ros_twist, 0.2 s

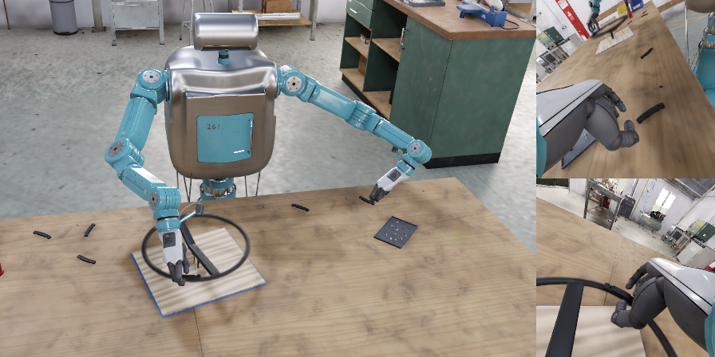R 740 -212 89, 15 26 -96, 96 -27 8, 15, tips 17 26 106, 17 68 107, 6 44 70. L 383 505 29, -23 -12 -97, -49 87 1, 12, tips 17 -28 106, 18 -66 107, 6 -44 74. Base. Camera 1862 -316 1093, -82 23 -52, 24 97 5

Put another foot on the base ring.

right_twist: {linear: {x: 0.000, y: 0.000, z: 0.000}, angular: {x: 0.00, y: 0.00, z: 0.00}}
right_gripper: {position: 0.017}
right_thumb: {thumb_x: 0.000, thumb_y: 0.000, thumb_z: 0.000}
right_index: {index_x: 0.000, index_y: 0.000, index_z: 0.000}
right_middle: {middle_x: 0.000, middle_y: -0.001, middle_z: 0.011}
left_twist: {linear: {x: 0.000, y: 0.000, z: 0.000}, angular: {x: 0.00, y: 0.00, z: 0.00}}
left_gripper: {position: 0.012}
left_thumb: {thumb_x: 0.000, thumb_y: 0.000, thumb_z: 0.000}
left_index: {index_x: 0.000, index_y: 0.000, index_z: 0.000}
left_middle: {middle_x: 0.000, middle_y: 0.000, middle_z: 0.000}
cmd_vel: {linear: {x: 0.000, y: 0.000}, angular: {z: 0.00}}
